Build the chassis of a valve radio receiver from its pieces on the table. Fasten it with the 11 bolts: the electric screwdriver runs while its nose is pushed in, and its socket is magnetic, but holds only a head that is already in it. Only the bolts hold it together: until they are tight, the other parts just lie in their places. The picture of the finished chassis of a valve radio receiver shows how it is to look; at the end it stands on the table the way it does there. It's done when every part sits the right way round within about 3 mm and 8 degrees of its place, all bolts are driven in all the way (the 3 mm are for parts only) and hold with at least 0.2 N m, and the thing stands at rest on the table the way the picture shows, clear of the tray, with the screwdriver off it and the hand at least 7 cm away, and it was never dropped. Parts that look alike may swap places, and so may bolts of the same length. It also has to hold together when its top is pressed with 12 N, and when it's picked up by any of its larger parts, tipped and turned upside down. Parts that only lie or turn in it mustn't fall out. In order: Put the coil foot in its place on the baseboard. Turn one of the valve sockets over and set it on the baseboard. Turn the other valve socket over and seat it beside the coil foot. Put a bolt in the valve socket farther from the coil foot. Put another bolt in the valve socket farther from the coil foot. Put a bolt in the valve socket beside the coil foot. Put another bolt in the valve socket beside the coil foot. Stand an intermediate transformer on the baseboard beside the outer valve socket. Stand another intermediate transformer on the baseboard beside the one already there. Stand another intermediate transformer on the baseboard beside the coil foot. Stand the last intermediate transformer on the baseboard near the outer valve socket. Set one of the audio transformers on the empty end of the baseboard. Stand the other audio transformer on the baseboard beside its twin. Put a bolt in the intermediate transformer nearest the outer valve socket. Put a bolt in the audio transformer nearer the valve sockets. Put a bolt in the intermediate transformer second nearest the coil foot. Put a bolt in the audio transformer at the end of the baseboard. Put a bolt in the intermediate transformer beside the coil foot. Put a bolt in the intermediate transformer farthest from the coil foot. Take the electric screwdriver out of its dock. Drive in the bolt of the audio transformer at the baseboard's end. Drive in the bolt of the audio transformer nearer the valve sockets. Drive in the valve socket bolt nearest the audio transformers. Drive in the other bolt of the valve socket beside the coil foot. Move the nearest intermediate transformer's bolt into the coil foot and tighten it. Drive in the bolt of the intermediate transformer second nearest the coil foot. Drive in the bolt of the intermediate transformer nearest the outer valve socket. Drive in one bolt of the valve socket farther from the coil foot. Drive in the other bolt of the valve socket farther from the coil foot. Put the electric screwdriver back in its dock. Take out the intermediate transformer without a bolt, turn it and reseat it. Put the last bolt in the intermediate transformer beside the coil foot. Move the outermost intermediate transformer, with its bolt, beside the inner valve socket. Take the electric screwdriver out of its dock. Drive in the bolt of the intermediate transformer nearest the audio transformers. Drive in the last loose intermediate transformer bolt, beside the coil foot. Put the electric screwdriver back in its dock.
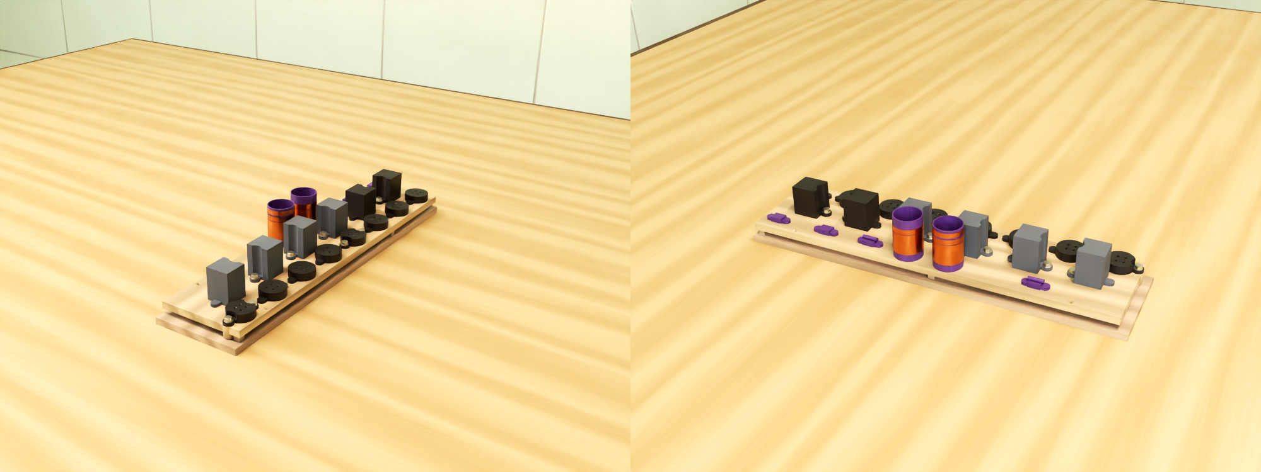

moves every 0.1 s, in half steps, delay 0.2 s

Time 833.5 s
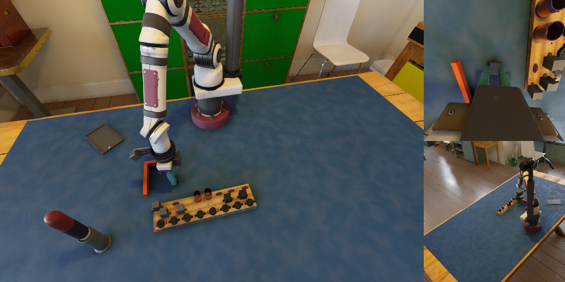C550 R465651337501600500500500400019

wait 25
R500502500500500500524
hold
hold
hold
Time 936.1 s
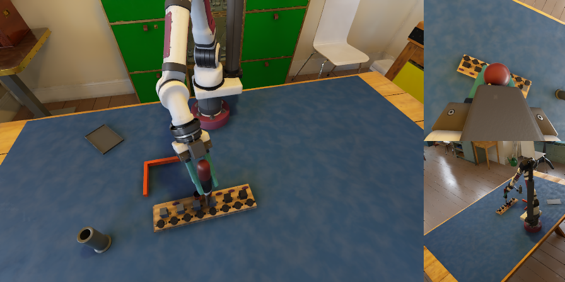C550 R496616310526585455413500450030

hold
R502504499
hold
hold
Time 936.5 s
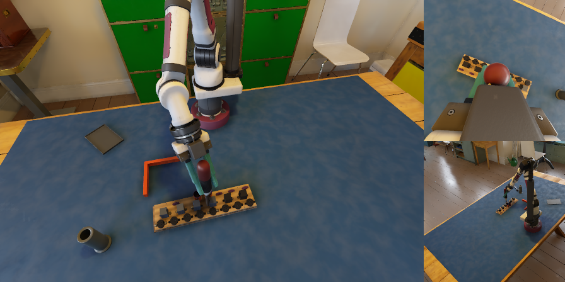C550 R496616310527585455413501450030

hold
hold
hold
R500504497
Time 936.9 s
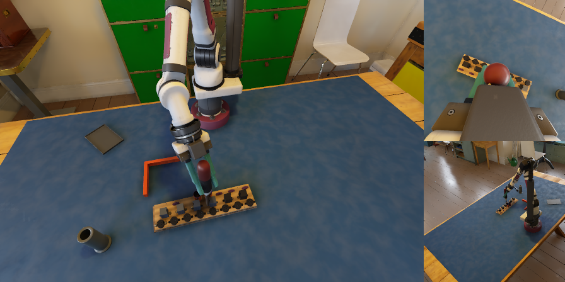C550 R496616310526585455413500450030

hold
hold
R502504499
hold
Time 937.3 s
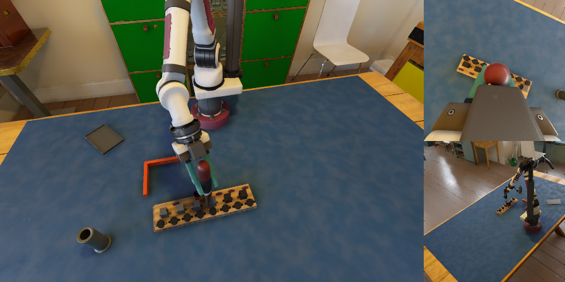C550 R496617310527585455413501450030

R500504497
hold
R500504497
R502504499
